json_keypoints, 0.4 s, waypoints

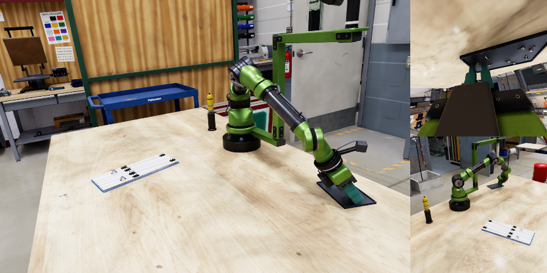R -17 559 23, -52 25 -82, -44 -90 0, 14. Camera 621 1013 473, -38 -86 -33, -90 43 -8
{"arm": {"points": [45.1, 529.2, 120.6, -10.0, 574.6, 22.6, -24.9, 543.8, 22.7]}}

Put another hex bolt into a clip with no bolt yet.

{"arm": {"points": [82.0, 510.6, 82.1, -4.6, 571.2, 22.8, -19.4, 540.4, 22.8]}}
